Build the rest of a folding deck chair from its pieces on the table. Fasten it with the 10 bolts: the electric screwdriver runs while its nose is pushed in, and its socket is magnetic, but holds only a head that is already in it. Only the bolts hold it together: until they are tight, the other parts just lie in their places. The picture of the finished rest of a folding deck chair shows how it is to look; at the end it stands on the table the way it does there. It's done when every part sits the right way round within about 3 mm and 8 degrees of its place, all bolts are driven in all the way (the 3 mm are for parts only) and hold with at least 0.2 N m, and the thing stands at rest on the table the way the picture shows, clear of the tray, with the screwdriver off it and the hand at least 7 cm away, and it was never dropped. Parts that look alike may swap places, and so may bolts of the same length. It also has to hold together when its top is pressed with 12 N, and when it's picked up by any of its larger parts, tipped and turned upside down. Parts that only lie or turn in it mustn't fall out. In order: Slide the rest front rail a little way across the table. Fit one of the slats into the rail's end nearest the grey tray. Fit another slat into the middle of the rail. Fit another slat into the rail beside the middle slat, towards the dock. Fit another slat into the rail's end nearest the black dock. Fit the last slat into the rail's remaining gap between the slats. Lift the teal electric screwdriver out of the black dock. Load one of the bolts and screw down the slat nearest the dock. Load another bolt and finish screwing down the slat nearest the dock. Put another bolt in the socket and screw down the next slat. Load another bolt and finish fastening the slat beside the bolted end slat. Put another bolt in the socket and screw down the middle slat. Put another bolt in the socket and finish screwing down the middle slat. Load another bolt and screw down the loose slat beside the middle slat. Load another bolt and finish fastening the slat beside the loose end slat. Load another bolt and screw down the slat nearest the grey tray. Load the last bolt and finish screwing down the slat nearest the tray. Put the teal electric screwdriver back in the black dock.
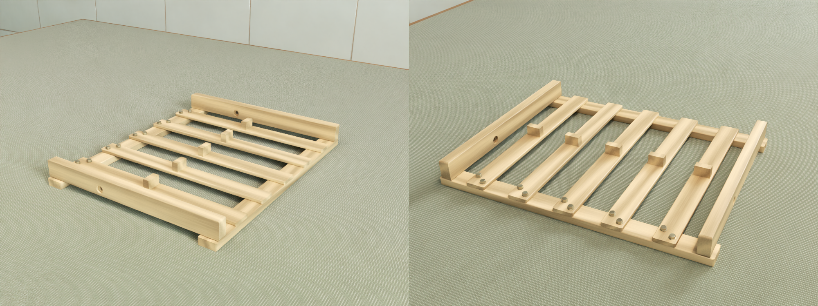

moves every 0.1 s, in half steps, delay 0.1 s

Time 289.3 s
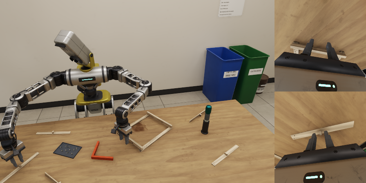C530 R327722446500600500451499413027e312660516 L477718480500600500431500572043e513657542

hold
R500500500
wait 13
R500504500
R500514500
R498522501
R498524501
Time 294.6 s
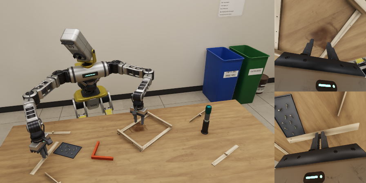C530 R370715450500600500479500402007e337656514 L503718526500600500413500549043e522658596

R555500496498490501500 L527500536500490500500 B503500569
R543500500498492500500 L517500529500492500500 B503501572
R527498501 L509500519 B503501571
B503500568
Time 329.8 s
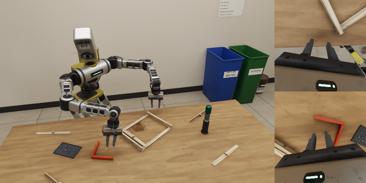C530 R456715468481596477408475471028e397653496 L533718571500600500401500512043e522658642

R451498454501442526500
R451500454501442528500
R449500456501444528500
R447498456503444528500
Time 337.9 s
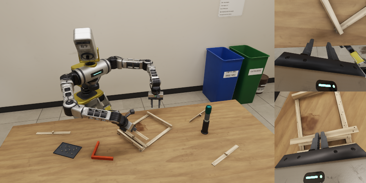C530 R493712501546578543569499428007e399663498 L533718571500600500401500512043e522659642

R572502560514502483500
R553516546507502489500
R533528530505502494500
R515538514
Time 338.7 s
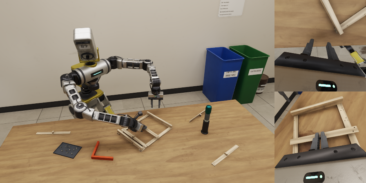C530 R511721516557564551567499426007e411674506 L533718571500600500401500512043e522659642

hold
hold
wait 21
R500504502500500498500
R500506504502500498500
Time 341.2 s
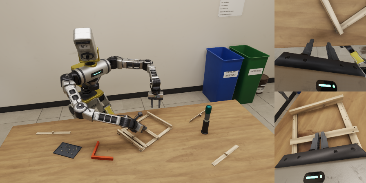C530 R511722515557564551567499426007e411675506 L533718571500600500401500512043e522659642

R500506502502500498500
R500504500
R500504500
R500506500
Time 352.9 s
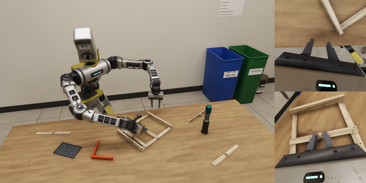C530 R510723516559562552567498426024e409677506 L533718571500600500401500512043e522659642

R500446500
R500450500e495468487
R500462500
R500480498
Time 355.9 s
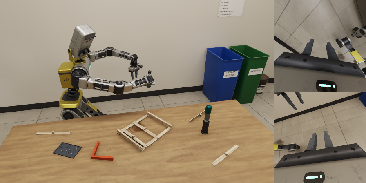C530 R520710652494562578600498509024e465670567 L490718703500600500430500428043e429659740

R509500453500508500500 L524500461500510500500 B498500508
R506500452500508500500 L523500463500510500500 B504500501
R506500462500508500500 L519500471500506500500 B512500499
R506502477 L514502481500504500500 B521500500
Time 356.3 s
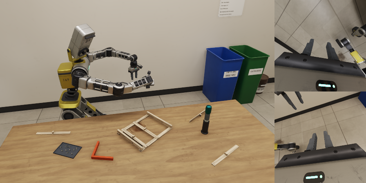C530 R520710647497562578600498506024e465670560 L492718699500600500428500431043e430659736

R502502492500502500500 L507502493 B530500500
B539500500
R501502497 L502500499 B547500500
B553500500
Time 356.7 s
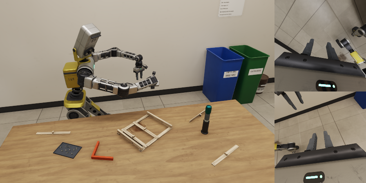C530 R533710645499562578600498503024e477670558 L506718698500600500426500432043e444659735

B558500500
B562500500
B566500500
B568500500
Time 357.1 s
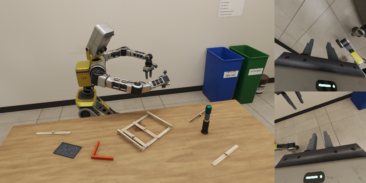C530 R557710648499562578600498503024e501670562 L531718702500600500427500432043e469659739

B569500499
B568500499
B567500500
B564500500
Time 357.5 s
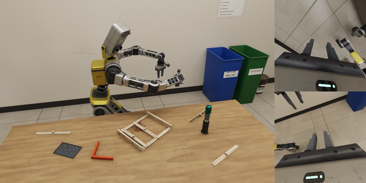C530 R587711652499562578600498503024e531670566 L561718706500600500426499432043e499659743

B560500500
B554500500
B548500500
B541500499
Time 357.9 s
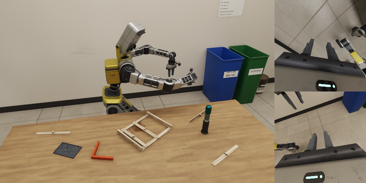C530 R614711656499562578600498503024e557670570 L587718709499600500426499432043e526659747

B533500499
R500498500 B524500500
B516500500
hold
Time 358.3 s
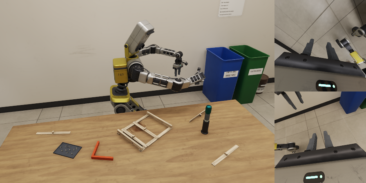C530 R629711658499562578600498503024e572670572 L602718711499600500426499432043e541659749

hold
hold
hold
hold
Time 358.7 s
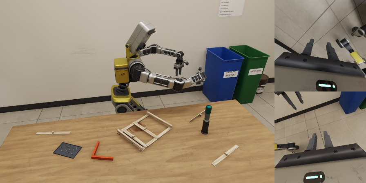C530 R630710658499562578600498503024e574670572 L603718711500600500426500432043e542659749

hold
hold
hold
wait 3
R501500497 L501500497 B504500496
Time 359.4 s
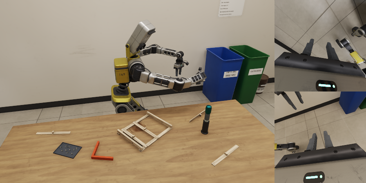C530 R630710658499562578600498503024e574670572 L604718711500600500426500432043e542659749

R501500487500502500500 L507500488500502500500 B514500484
R505502465500506500500 L517502472500508500500 B528499468
R508504445500512500500 L527502454500512500500 B541498454
R503502440501512502500 L526502448501512502500 B551497443
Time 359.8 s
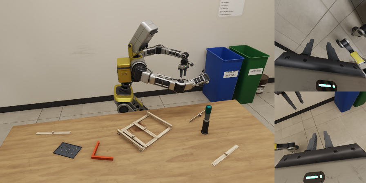C530 R637710649505563578600497496024e575670565 L614718703500600499421500438043e555659744

R497502448501510502500 L519500454500510500500 B558497435
R495500459500508500500 L513500464500508500500 B561497432
R494500475500506500500 L509500477500506500500 B559497433
B555496438
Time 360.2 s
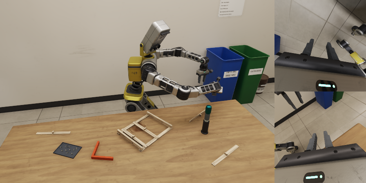C530 R660710605528563573594498466024e577670541 L654718664499600500407499464043e601660721

R501500506500498500500 L498498506501498498500 B547497446
R509498522500494500500 L496500522501494498500 B537498458
R513496541500490500500 L494500540498492499500 B524499472
R519496552500488500500 L495498552498490499500 B510500488
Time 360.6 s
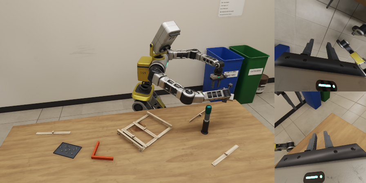C530 R673711582537562569589498455024e581670528 L675718641500600501403500476043e634660702

R519498557500488500500 L495498558500488500500
R515498552498490499500 L495498551500488500500
R511500532 L497500531
R506502513500498500500 L500500512500498500500
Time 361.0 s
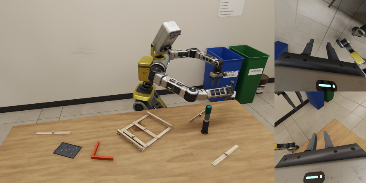C530 R677710591532563571592498461024e589670535 L675718651500600500405500470043e635659709

R502500504 L500500504
L499500502
hold
hold
hold
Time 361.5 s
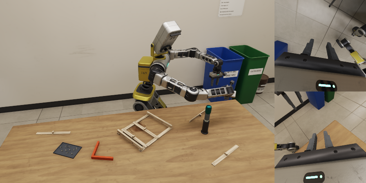C530 R678710592531562572592498462024e590670537 L675718652500600500405500469043e635659711

R500500500
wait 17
R494498487
R486494466499502502500
R476488440498506508500
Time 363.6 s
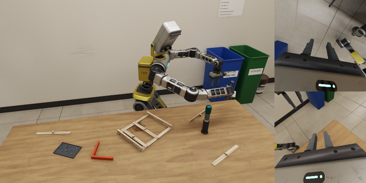C530 R677710590531563571592498461024e590670536 L675718652500600500405500469043e635659711

R469484420496512514500
R464484405494522522500
R461486399491532530504
R460488398488540535500
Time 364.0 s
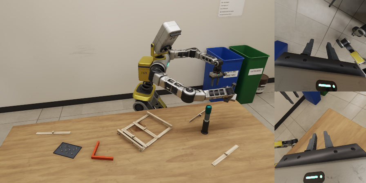C530 R670707572532569565586508449025e582666527 L675718651500600500405500469043e635659711

R462488397487544537500
R462488394486548534500
R461488392486550531500
R461486392485552528500
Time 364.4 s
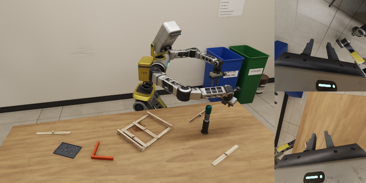C530 R661704549532583546559521422028e573658518 L675718651500600500405500469043e635659711

R460486393486554527503e465462481
R460488393486556522500
R460488393486558519496
R462492394485560517500
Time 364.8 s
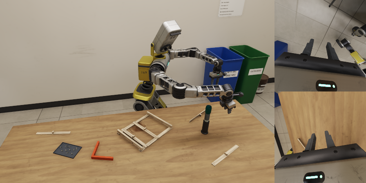C530 R653701528530591527524520405031e565650514 L675718651500600500405500469043e635659711

R462492397485560512500
R463498400485560509500
R463502400484560507500
R461508399483558501500
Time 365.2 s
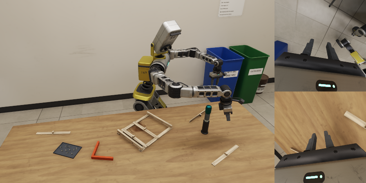C530 R644700503527596501473508404027e558648511 L675718651500600500405500469043e635659711

R459516395485556498500
R459524395484554495500
R461532399484554492500e480506495
R464538403486548492500
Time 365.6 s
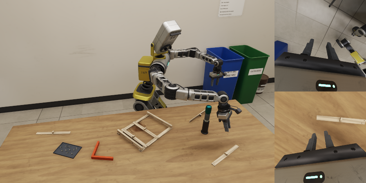C530 R635704480525594478436499424027e552648509 L675718651500600500405500469043e635659711

R465540404489538491500
R469542417493526493500
R475540438495514497500
R485538463497506498500
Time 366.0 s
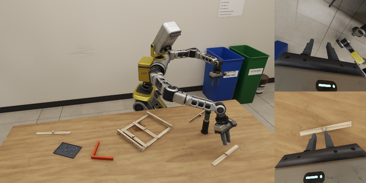C530 R628713461523591466418499443027e550652509 L675718651500600500405500469043e635660711

R495536485
R499526497
hold
hold
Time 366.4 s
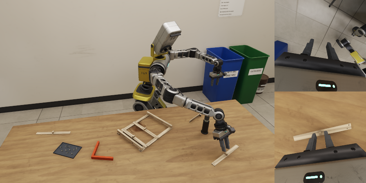C530 R626719458523591464417499444027e551654509 L675718651500600500405500469043e635660711

hold
hold
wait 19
R501508498 L491496511
R504522498 L477490526
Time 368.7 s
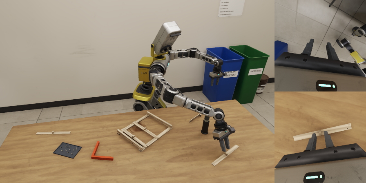C530 R626720458523591464417499444027e551655509 L675718652500600500405500469043e635660711

R504530498 L463482545
R502530497 L448476562
R499524497 L436472573
R503514499500500500473 L433470579
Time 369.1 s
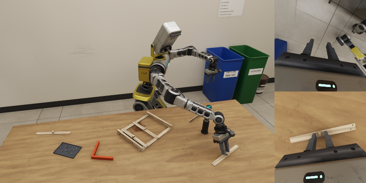C530 R627726457523591464417499444027e553657509 L665714663500600500405500469043e630658722

L432470580
R500502500 L430468579
L429470578e426482572
L432472576
